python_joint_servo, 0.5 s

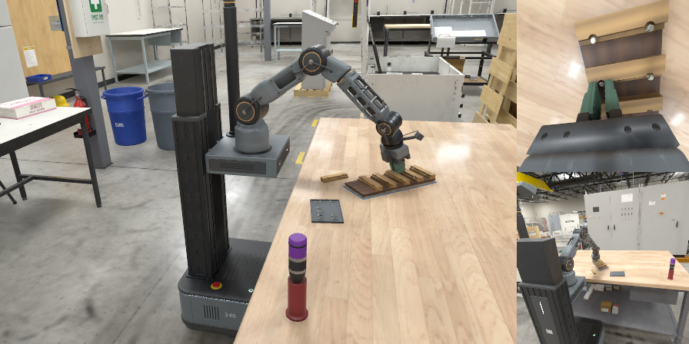R joints 9 47 88 24 34 116, 622 -44 39, 27 20 -94, 59 -81 0, 11. Torso joints 432. Base. Camera 471 -1516 616, -23 89 -38, 97 24 -3
arm.servo_j([0.156, 0.813, 1.529, 0.426, 0.601, 2.023])
arm.gripper.move(0.011)
torso.move(0.432)
base.move(0.000, 0.000, 0.000)

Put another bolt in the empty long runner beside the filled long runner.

arm.servo_j([0.160, 0.774, 1.537, 0.409, 0.629, 2.040])
arm.gripper.move(0.016)
base.move(0.000, 0.000, 0.001)
